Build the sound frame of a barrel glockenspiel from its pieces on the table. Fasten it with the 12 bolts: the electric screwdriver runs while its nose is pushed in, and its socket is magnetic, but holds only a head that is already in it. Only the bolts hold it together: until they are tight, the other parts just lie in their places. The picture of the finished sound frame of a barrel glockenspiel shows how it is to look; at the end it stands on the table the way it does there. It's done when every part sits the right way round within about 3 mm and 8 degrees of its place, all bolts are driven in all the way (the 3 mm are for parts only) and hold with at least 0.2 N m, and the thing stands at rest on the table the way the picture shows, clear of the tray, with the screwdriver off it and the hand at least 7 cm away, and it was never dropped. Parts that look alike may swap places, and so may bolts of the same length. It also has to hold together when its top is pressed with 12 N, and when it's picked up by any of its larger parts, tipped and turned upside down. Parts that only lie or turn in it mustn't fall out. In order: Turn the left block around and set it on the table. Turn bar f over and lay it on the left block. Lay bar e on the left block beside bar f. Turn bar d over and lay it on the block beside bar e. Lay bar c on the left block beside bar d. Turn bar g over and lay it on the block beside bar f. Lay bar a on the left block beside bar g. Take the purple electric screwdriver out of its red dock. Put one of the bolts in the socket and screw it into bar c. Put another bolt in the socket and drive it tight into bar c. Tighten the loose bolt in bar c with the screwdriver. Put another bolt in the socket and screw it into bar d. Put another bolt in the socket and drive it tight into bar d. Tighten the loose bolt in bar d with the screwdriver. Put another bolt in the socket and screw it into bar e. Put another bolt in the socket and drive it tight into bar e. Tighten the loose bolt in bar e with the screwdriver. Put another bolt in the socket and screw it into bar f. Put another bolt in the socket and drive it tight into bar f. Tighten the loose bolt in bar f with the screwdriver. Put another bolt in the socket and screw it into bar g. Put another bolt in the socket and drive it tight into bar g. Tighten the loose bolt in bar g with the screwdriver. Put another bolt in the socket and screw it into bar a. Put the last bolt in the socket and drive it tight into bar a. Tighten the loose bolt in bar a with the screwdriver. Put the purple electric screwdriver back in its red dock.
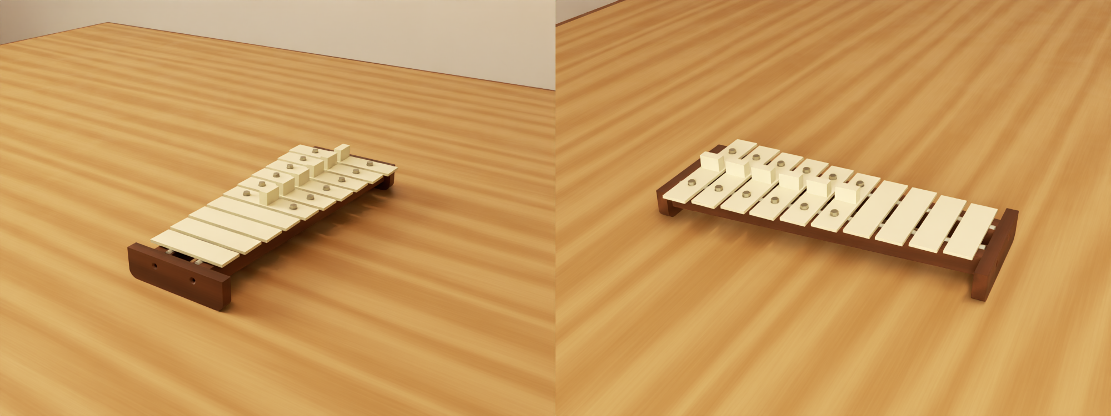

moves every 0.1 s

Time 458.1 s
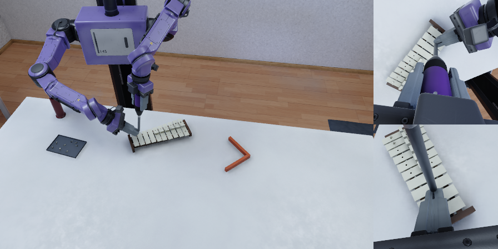C545 R445743477574567501501500400001e338702528 L452703477484599498427490568037e490635555

hold
hold
hold
hold
hold
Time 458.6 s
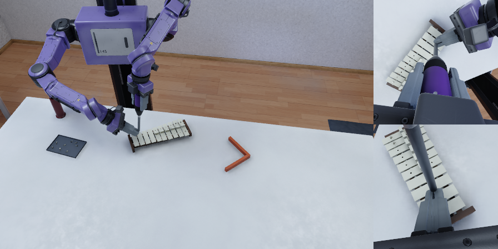C545 R445743477574567501501500400001e338702528 L452703477484599498427490568037e490635555

hold
R500500501500500500514
R500500501500500500508
hold
hold
hold
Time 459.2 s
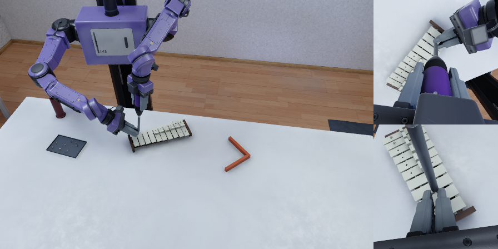C545 R445743477574567501501500400008e338702528 L452703477484599497427490568037e490635555

R495499500501500500500
R488498500504503502500 L501499501
R471499500514510506500 L503499501500501500500
R454502502525519512500 L509499502500502499500
R439505503535529518500 L525500504500504497500
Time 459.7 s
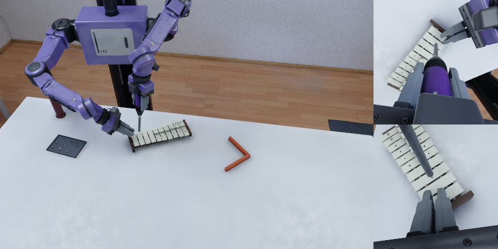C545 R437743477570571503492512401008e334699529 L453703477484599497428491569037e491635555

R431506506541536522500 L543502507500506495500e524502510
R425506506543542526500 L560504510499508494500
R423505507542546528500 L569504511499510493500
R421506507539548530500 L569505511500510493500
R421506507536549532500 L563506510500510493500
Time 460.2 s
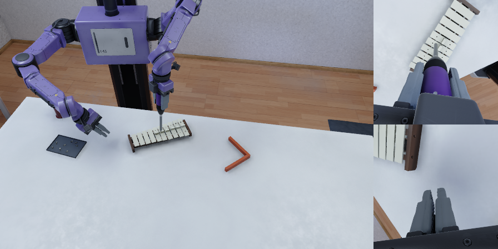C545 R407745480547587515432547444008e323689531 L476705481492600497436497577037e502636561

R421506506533551534500 L548509509500507494500
R422506506530551535500 L533513508500505496500
R428507506525548534500 L518513507
R436509506519542531500 L508510505
R455513504513530523500 L503506503
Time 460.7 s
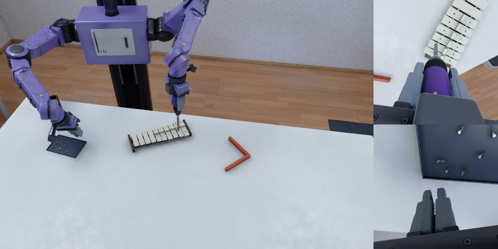C545 R377748482520594529403514520008e318681533 L490710484497600498441500581037e509637564

R473517503507518515500 L501503502
R488515502 L501502501
R496510501 L502501501
hold
R499502501
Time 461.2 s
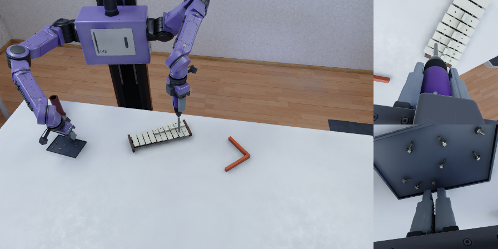C545 R370753482512594532406500535008e318682533 L491711484497600498441500581037e509638565

hold
hold
R500500500
hold
hold
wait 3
